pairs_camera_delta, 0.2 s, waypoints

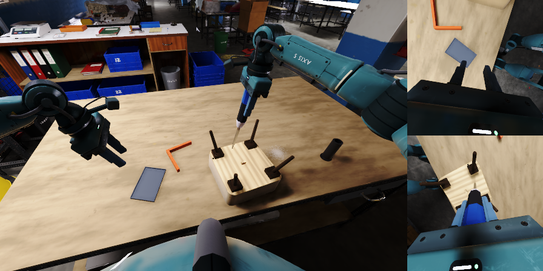R 139 -87 558, -11 74 66, -14 -67 73, 31. L -232 57 471, 34 62 70, 28 64 -71, 40. Base. Head 2 43. Camera 617, 0 -73 -68

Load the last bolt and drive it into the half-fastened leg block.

R: position x=+31 y=-24 z=+20 rotation rx=+1.0 ry=+2.7 rz=-2.9 grip=-31 | L: position x=-35 y=-21 z=-23 rotation rx=-3.0 ry=-7.9 rz=+7.7 | base forward=+0 left=+0 turn_left=+0.0 | head pan=+0.2 tilt=+0.0
